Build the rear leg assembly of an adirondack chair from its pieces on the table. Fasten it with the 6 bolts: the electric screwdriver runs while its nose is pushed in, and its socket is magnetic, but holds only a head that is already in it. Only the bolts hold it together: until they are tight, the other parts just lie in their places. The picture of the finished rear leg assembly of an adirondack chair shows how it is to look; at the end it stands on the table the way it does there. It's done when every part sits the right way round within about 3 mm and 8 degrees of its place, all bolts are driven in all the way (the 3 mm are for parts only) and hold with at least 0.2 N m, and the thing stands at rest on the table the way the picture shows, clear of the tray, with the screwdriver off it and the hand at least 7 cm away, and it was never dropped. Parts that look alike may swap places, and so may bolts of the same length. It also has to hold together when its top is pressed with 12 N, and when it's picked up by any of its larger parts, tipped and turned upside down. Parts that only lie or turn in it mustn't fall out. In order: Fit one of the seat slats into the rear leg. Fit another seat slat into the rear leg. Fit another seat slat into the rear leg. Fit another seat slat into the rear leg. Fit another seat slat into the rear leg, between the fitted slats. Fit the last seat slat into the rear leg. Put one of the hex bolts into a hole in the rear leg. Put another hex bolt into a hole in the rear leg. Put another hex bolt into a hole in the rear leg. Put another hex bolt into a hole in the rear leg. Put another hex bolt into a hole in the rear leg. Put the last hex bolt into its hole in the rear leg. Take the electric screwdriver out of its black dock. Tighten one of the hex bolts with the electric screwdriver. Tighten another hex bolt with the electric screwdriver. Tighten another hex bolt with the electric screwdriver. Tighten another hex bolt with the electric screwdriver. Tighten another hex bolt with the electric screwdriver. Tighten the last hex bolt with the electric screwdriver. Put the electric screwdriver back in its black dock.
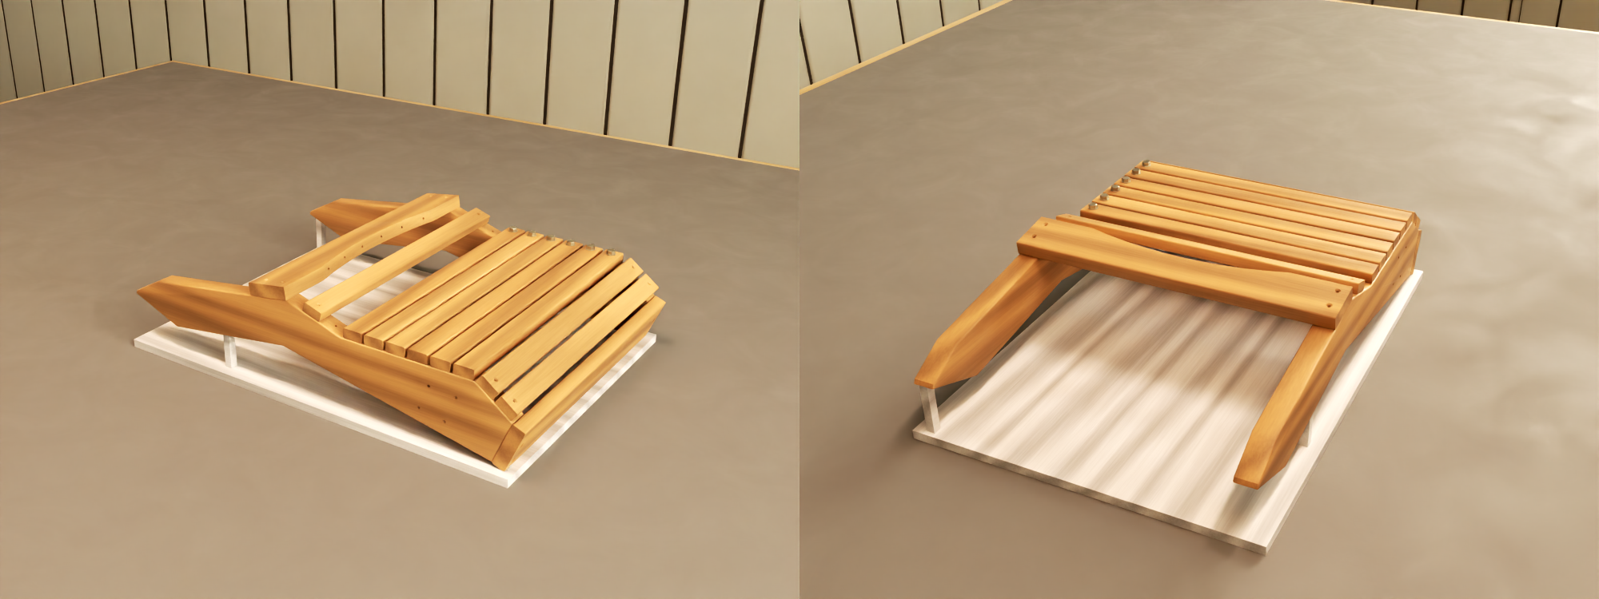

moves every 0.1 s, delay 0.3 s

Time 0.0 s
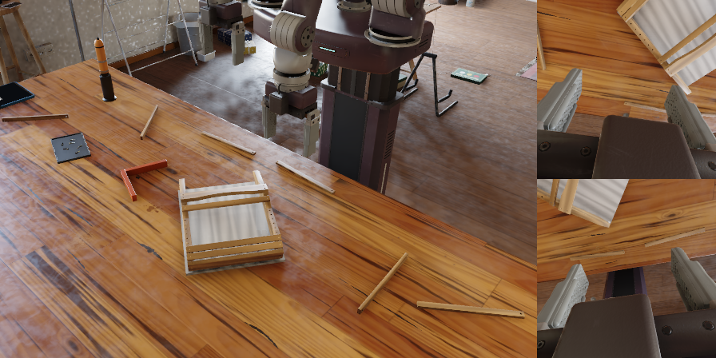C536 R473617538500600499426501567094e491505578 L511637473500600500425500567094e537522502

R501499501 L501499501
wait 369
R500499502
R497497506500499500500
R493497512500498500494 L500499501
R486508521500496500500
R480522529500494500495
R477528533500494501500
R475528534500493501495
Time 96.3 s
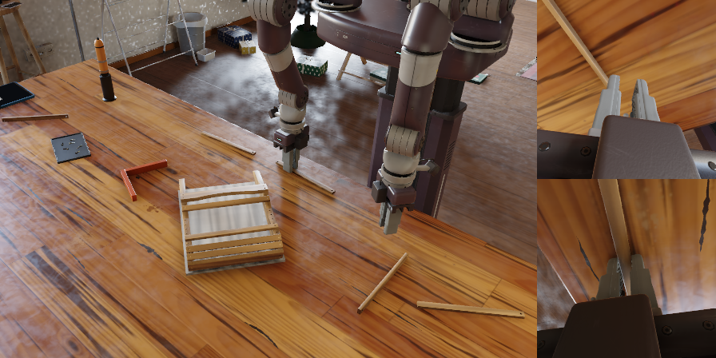C536 R516706552500600500429500429013e503583534 L567687466500600500480500598017e574561474

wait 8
L500499501
R500494500 L498495498498498501500
R499485499 L495488494495495504500
R495475492500497500500 L488487485490489510500e504490505
R490468484500495500500 L481490477485482516500
R482465475500493500500 L475493471482477522500
R476467469500491500500 L473494466480474527500
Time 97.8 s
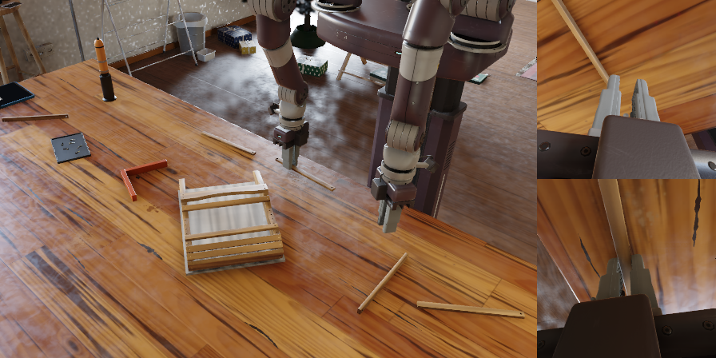C536 R515700551500600500431500428013e503577534 L564684462494599492472506596017e575558475

R474467467500491500500 L471492463481474532500
R475467468500491500500 L471492462483475534500
R473467465496490504500 L470490462485477537500
R470469461489489509500 L470487465487481539505
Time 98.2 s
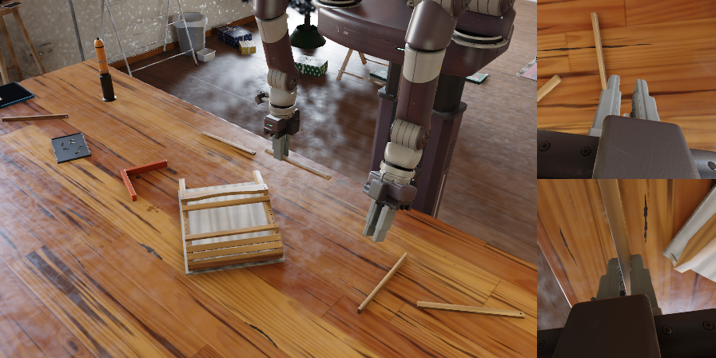C536 R505684537499600499441499419013e502559533 L551681446464582456432509573017e576563476

R467473459482489516500 L472487484497493532500
R465475458477489522500 L475490510510510520500
R465474459474489525500 L482493532519525510500
R466471460474489527500 L489495544522534504500
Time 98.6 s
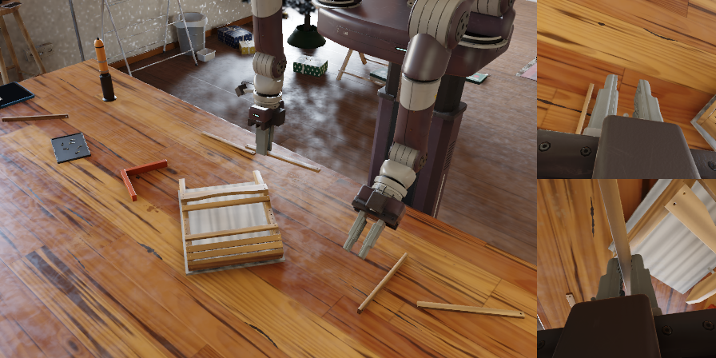C536 R492672520484597480456475414013e504547535 L538676436441555441422479559022e577576476

R467470461474491528500 L494495550521539504500
R467470460475491529500 L496494553520541507505
R475472462480486526500 L497493554519540513500
R488475465487479521500 L498492554518537519505
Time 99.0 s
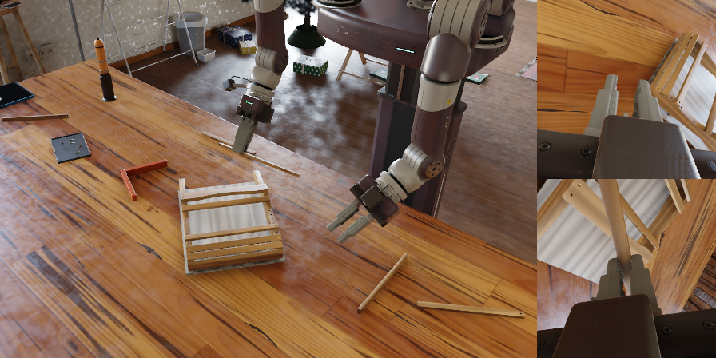C536 R479662505459575448483438423013e504549537 L533674451421560485452456576022e584571468

R505482473495471511500 L500489552518534524500
R521490485504463502500 L501486548518530527500
R530494493505458498500 L499486544515523525500
R532495495502456497500 L495489539512515521500e486541511
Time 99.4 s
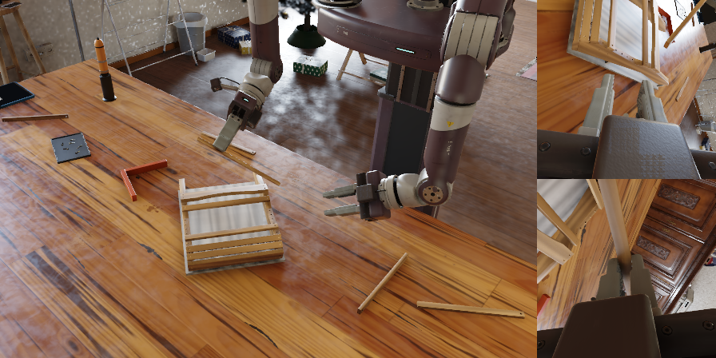C536 R473652490460551424523425438013e500553539 L532671473417535543509432573028e587583462

R532493495496456497500 L490494529508509514500
R531492496489457498500 L488498520504504507504
R530490497482460498500 L491498510
R531490498477463496500 L497500505500499501497
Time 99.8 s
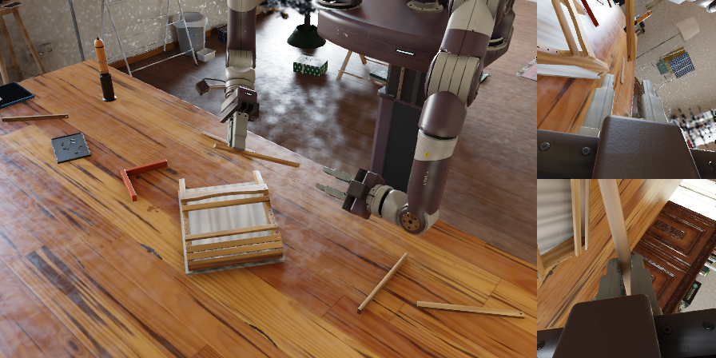C536 R486649486512553416555426461013e492551545 L529667489425502566545428553028e582600466

R530489498473468496500
R528490498471474495500
R525496495473481495500
R524503492478487495500
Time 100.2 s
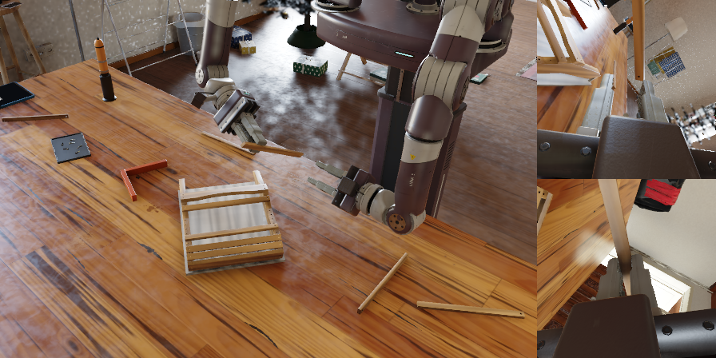C536 R500644484561522424558422524013e486565545 L527667491425500566547429553030e580600467

R520507492487493497500
R514509493495498498500
R508506496
hold
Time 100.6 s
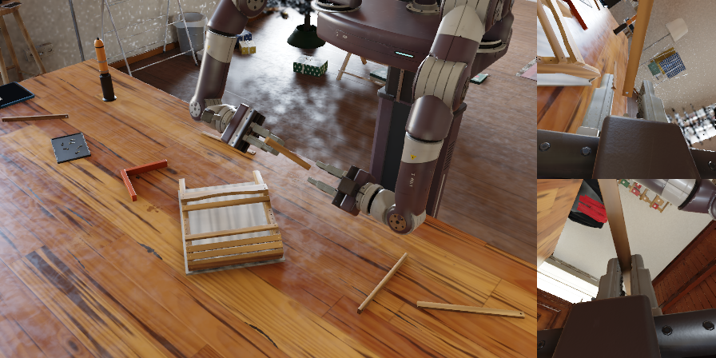C536 R508645480574500433548429552013e488583540 L527667491425500566547429553030e580600467

hold
hold
hold
hold
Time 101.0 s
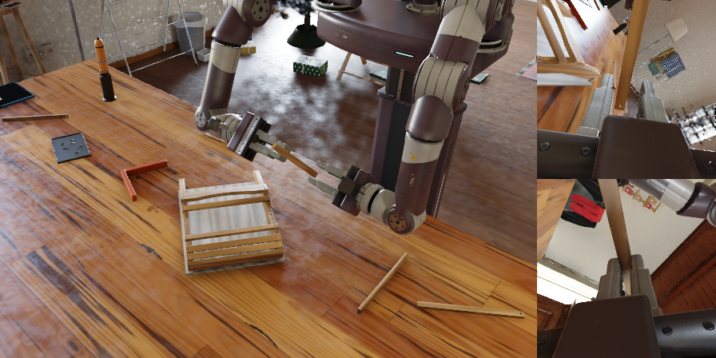C536 R510647479574499432547429552013e489586539 L527667491425500566547429553030e580600467

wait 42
L498498502
L492498504
L489498506
L491498507
L495498506
L498499504
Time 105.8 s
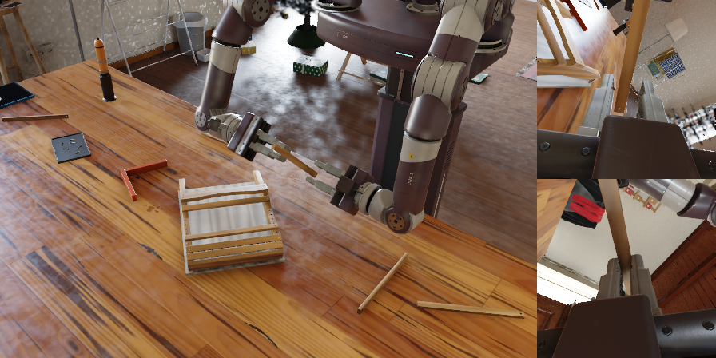C536 R510647479574499432547429552013e489586539 L524666492425500566547429553030e578600469

hold
hold
L501499500500500501470
hold
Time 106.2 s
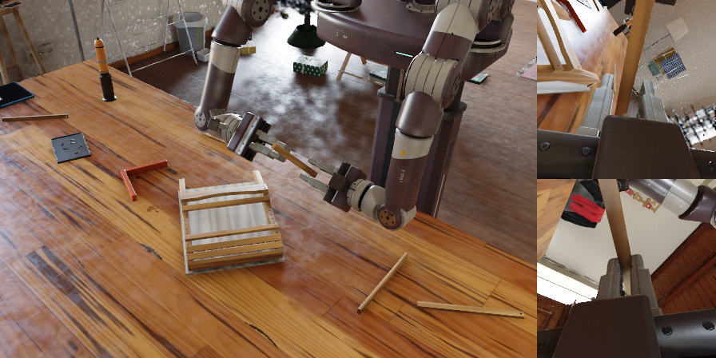C536 R510647480574499432547429552013e489586539 L522666494425500566547429553030e576600470

hold
hold
hold
hold
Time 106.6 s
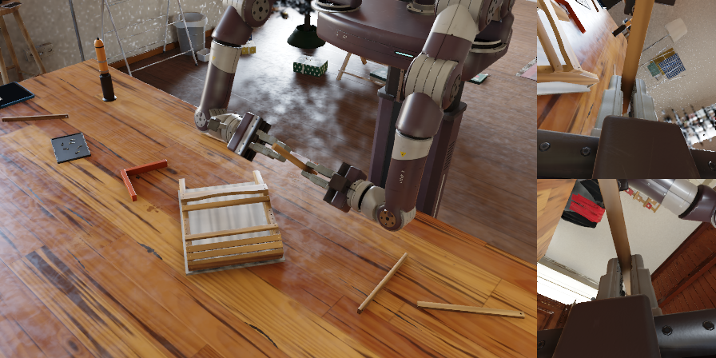C536 R510647479574499432547429552013e489585539 L522666494425499566547429553013e576600470

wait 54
R501499501499500500515
hold
R501499501500500500500
hold
R497500504 L504499497499500499500
R492500510 L510499491499499498500
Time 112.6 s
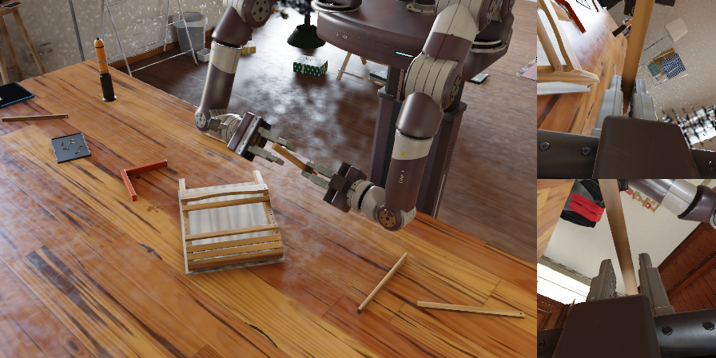C536 R510647480574499432547430553028e489586539 L522666494425499566547430553013e576600470

R483502518506501500500 L510502481496495493500
R475505526516504500500 L504508472490488484500
R469507531527508499500 L498511465485480477500
R467507532535513497500 L494512461483473475500
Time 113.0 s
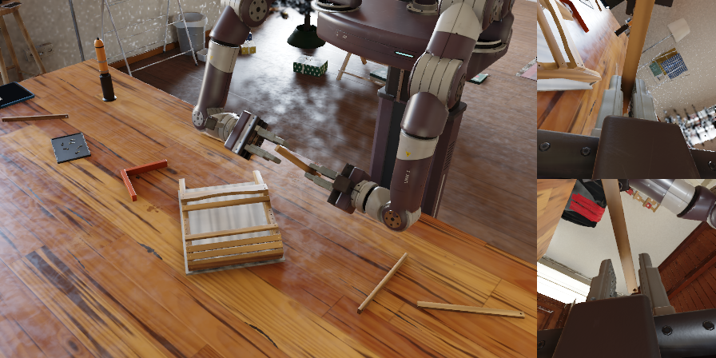C536 R504648485573504431548426547028e486585542 L525667487421508561538429558013e579598467

R466506533538518497500 L493511458482467477500
R466506533538522497500 L494510456482464482500
R466506533536526497500 L494509456481462488500
R465506532533530497500 L494508456481460493500
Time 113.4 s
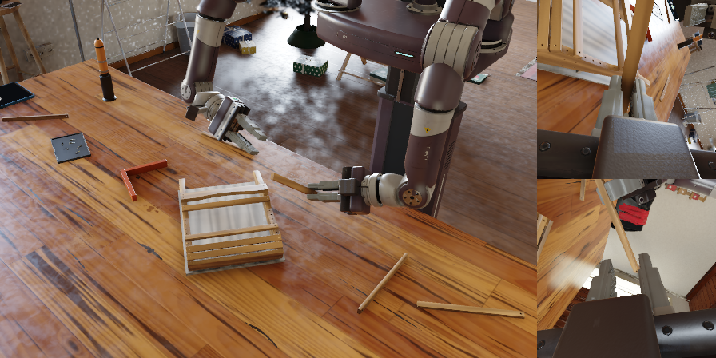C536 R491651497560531427549413503028e480569553 L523672472413543526493438578013e579579466

R465506533529533497500e501462515 L501508461481462493500
R465505534526536498500 L510507469482469489500
R464505536522539499500 L518507487489482479500
R464504536517541501500 L526510508502498468500
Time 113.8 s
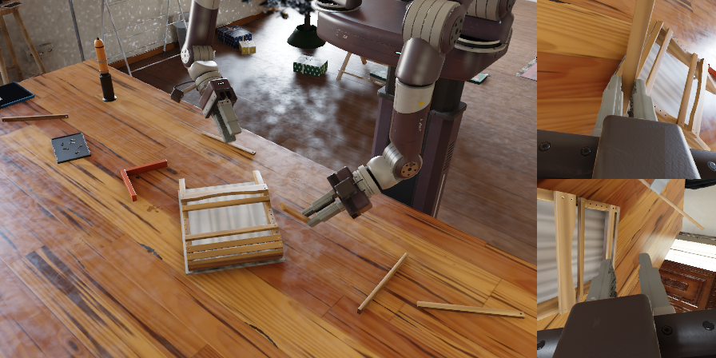C536 R476654510532563429531423445028e479552561 L521676454422554467443463573013e570576478

R463502536512543502500 L530509521512509463500
R464503537508544503500 L533508526517515462500
R470504532504538504500 L528506523516514468500
R479502522501527504500 L519503517513511477500
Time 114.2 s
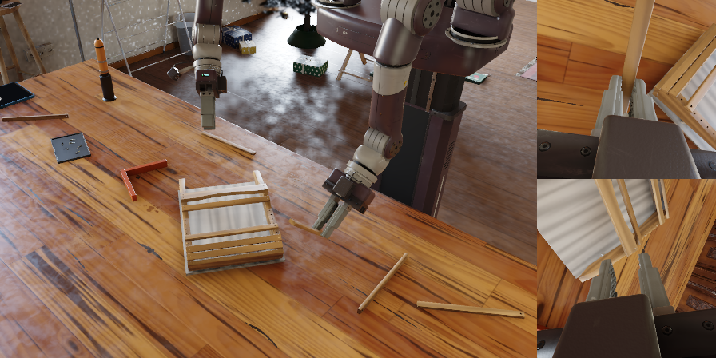C536 R458656528488580441482440422028e482543567 L533680456457583464430494571013e565566483

R485501515499519503500 L513502512510508485500
R487500513499516503500 L511501509508507488500
R488499512499515503500 L512501509508506489500
R488499512498515503500 L511501509508506489500e484497488
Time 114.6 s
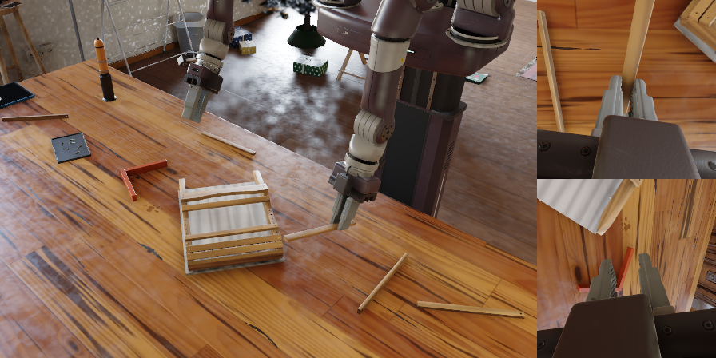C536 R450657536466579450458439432028e485544570 L540682463480597483440501580013e564559482

R486500513496517504500 L503501508506507491500e476497486
R483500514494519506500 L491502508504507494500
R483501517493521506500 L484503509503506496500
R483500519492521507500 L481501509503506497500
